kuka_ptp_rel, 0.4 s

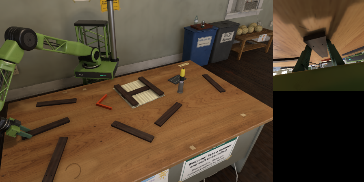R joints 16 57 82 20 72 -157, 876 -154 10, -36 45 -82, -77 -63 0, 47. Torso joints 569. Base. Camera 1632 581 876, -83 -8 -56, -10 100 -1

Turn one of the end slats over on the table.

PTP_REL {A1 0.00, A2 0.09, A3 0.02, A4 0.01, A5 -0.11, A6 -0.04}
GRIP(37.6)
